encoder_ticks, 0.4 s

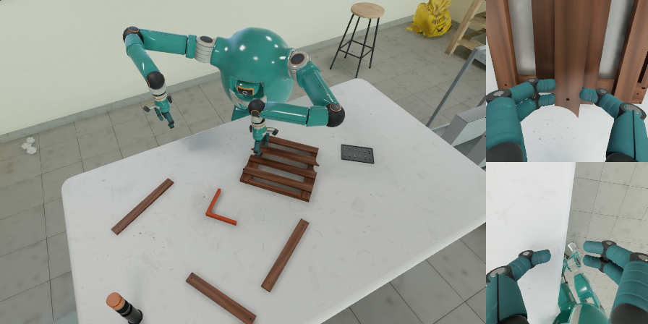R joints 125 94 -94 121 -77 81 -3, 439 -300 123, 0 -1 -100, -58 -82 1, 44, tips 0 -31 130, 12 30 131, -12 30 131. L joints 98 62 -65 125 -94 99 82, 413 154 61, 1 12 -99, 100 -4 0, 30, tips 0 25 129, 12 -22 130, -12 -22 130. Torso joints 369. Base. Camera 1303 370 1065, -61 -21 -77, -31 95 -1
3465,3119,979,3427,1167,2965,2010,44,0,-31,130,12,30,131,-12,30,131,3168,2749,1307,3468,980,3172,2984,30,0,25,129,12,-22,130,-12,-22,130,369,0,0,2048

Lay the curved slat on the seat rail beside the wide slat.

3465,3119,979,3427,1167,2965,2010,44,0,-31,130,12,29,131,-12,30,131,3156,2755,1309,3470,973,3157,2979,15,0,8,121,12,-7,123,-12,-9,126,369,0,0,2048
